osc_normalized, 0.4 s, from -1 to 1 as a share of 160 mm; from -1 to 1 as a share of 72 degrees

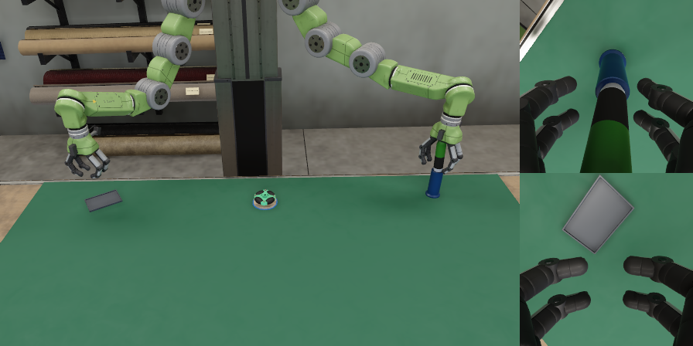R 470 -500 142, 0 0 -100, 31 95 0, 30, tips 18 -23 131, 18 23 131, -18 23 131, -18 -23 131. L 422 639 122, 4 -10 -99, 72 69 -4, 58, tips 18 37 147, 18 -37 147, -18 -36 146, -18 37 147. Base. Camera 1722 96 963, -83 -3 -55, -1 100 -3

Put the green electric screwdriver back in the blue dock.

[0.000, 0.000, 0.000, 0.000, 0.000, 0.000, 0.53, 0.000, 0.000, 0.000, 0.000, 0.000, 0.000, 0.000, 0.000, 0.000, 0.000, 0.000, 0.000, -0.001, 0.001, 0.034, 0.000, 0.000, 0.000, 0.08, 0.000, 0.000, 0.000, 0.000, 0.000, 0.000, 0.000, 0.000, 0.000, 0.000, 0.000, 0.000, 0.000, 0.000, 0.000]
